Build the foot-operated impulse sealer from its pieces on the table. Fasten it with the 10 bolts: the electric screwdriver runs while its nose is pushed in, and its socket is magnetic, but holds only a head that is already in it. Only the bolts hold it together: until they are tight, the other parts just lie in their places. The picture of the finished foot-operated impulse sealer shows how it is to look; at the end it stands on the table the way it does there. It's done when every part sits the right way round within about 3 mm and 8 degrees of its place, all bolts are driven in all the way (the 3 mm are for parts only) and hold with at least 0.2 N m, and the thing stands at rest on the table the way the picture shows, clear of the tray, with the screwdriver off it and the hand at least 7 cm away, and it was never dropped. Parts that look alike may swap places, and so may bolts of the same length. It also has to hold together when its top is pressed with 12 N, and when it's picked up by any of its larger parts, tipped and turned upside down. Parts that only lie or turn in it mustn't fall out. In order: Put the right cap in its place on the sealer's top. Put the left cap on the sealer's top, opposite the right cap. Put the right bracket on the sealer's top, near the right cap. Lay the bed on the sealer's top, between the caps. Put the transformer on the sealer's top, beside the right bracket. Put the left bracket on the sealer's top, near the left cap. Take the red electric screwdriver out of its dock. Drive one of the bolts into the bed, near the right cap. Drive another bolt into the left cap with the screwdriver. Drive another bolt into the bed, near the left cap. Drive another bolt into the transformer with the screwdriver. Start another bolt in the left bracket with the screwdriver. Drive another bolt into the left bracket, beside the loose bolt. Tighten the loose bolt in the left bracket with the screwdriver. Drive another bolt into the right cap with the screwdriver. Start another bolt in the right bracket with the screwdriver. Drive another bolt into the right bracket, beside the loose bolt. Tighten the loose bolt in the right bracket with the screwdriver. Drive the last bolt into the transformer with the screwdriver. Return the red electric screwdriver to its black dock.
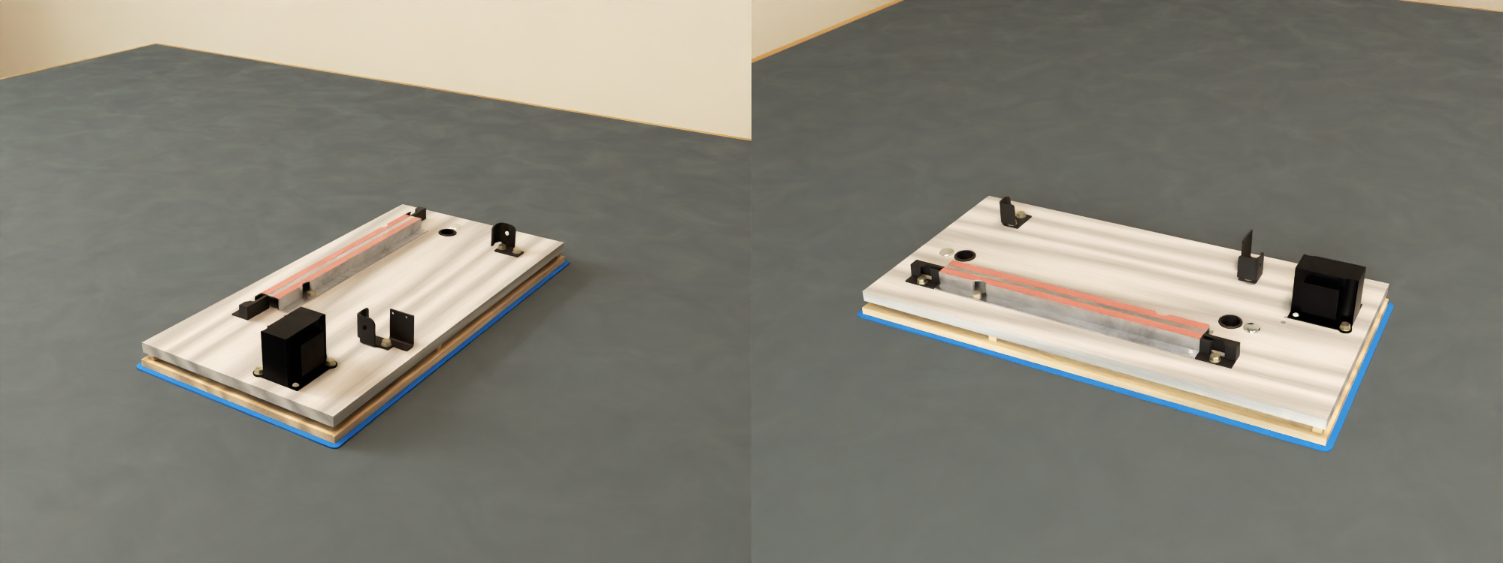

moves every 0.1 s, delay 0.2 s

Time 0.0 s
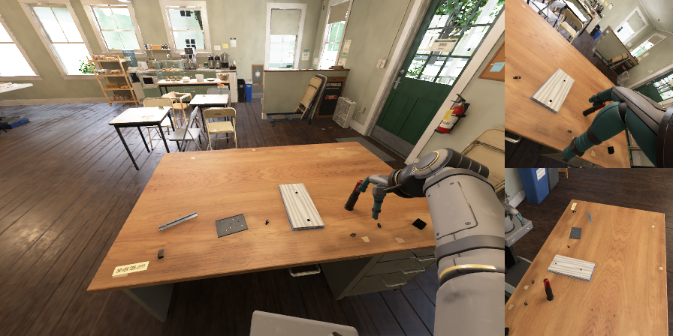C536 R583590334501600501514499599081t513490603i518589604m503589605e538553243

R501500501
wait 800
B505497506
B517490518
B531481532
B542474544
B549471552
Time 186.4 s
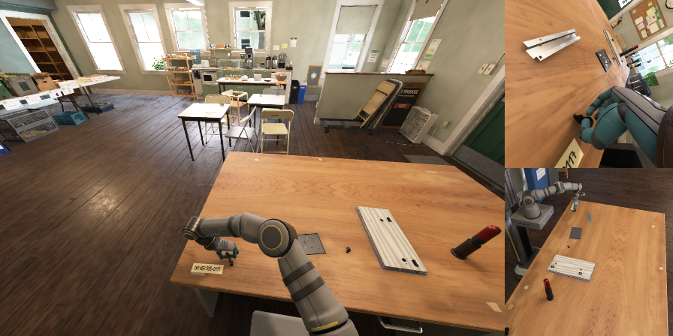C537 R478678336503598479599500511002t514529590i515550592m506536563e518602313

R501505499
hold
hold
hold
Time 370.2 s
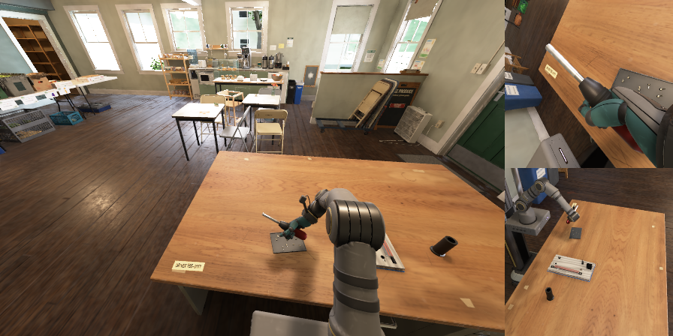C536 R532646336440515422467585542000t531555585i516529562m505528561e551569302

R499515490477528486500t498509495
R499515490477528486500
R499515490477528486500m500511484
R499515490477528486500e490495495
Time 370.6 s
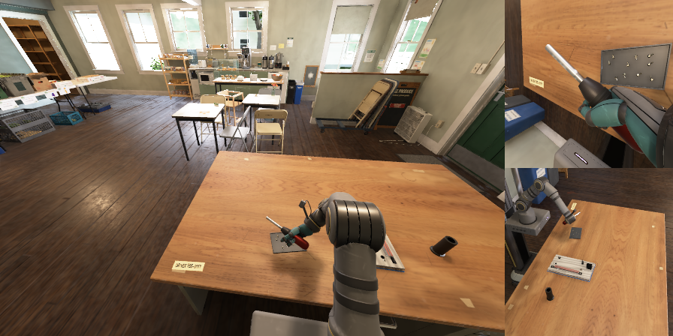C536 R531650334421508439490596526000t531555586i516529562m504528561e550568301

R498515489478527487500t497509494m501511484
R498515490479526487500
R498516491481523489500
R499519493483520490500
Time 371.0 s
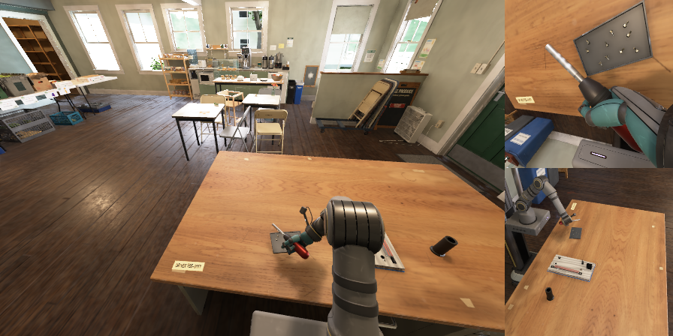C536 R530655331408508463508600502000t530555586i516530562m504528561e547567299

R499520496487515492500
R499520498492510494500
R499517500
R500513501
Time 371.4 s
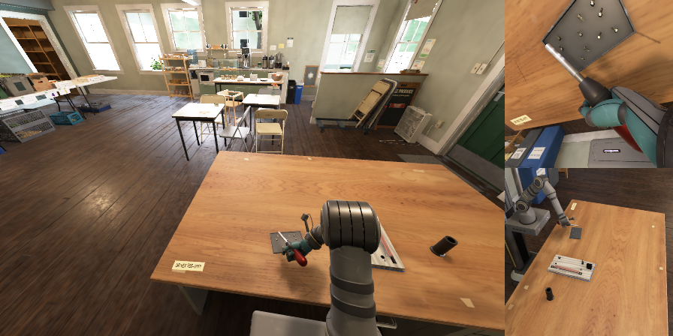C536 R530661330403512480516597483000t530555586i516530562m505528561e546567300

R501509501
hold
R501502500500500499500
R500500500
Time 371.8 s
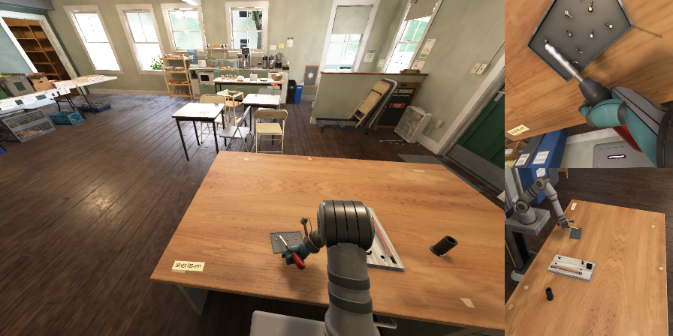C536 R530665330402514483517597480000t530555586i516530562m505528561e546569302

hold
hold
hold
hold
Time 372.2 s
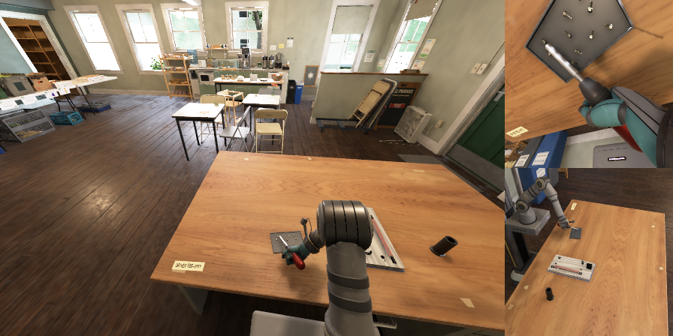C536 R529665330402514483517596480000t531555586i516530562m505528561e546569302

Rt498508493
hold
hold
hold
hold
Rt499507496
hold
hold
Rt498507496
hold
hold
Rt498507496
hold
hold
hold
hold
hold
hold
hold
hold
Rm500511485
hold
hold
hold
hold
hold
hold
hold
hold
hold
hold
hold
Rt497507495
hold
hold
hold
hold
Rt498506496
hold
hold
hold
hold
hold
hold
hold
hold
hold
hold
Rt499507496
hold
hold
Rm500511484
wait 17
Rt498508495
hold
hold
hold
hold
hold
hold
hold
hold
hold
hold
hold
hold
R502501501499499500500
R505503502498496502500
R507506503497494504500
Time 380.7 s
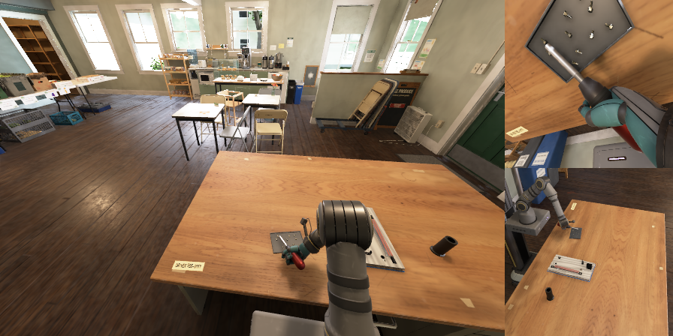C536 R529665330402514483517596480000t530555586i516529562m504528561e546569302

R506508503
R504507503
R501506503
R499503504
